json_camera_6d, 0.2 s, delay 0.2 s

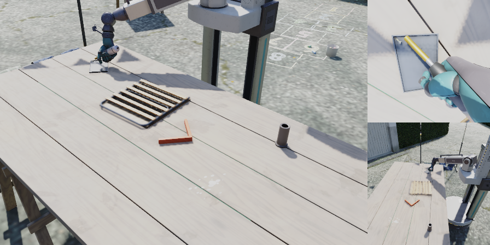R -441 -317 1906, -41 84 -35, 42 52 75, 0, tips 36 66 101, 19 31 74, 5 29 74, -8 26 69, -21 27 69. Base. Camera 853, 1 -83 -56
{"arm": {"position": [-0.441, -0.317, 1.906], "rotation": [-0.811, -0.159, 0.563, 0.416, 0.518, 0.747], "gripper": 0.000, "thumb": [0.036, 0.066, 0.101], "index": [0.019, 0.031, 0.074], "middle": [0.005, 0.029, 0.074], "ring": [-0.008, 0.026, 0.069], "little": [-0.021, 0.027, 0.069]}, "base": [0.000, 0.000, 0.000]}

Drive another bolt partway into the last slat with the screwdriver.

{"arm": {"position": [-0.442, -0.306, 1.900], "rotation": [-0.838, -0.125, 0.532, 0.441, 0.421, 0.793], "gripper": 0.000, "thumb": [0.034, 0.069, 0.100], "index": [0.019, 0.030, 0.066], "middle": [0.005, 0.029, 0.072], "ring": [-0.009, 0.029, 0.053], "little": [-0.018, 0.028, 0.048]}, "base": [0.000, 0.000, 0.000]}
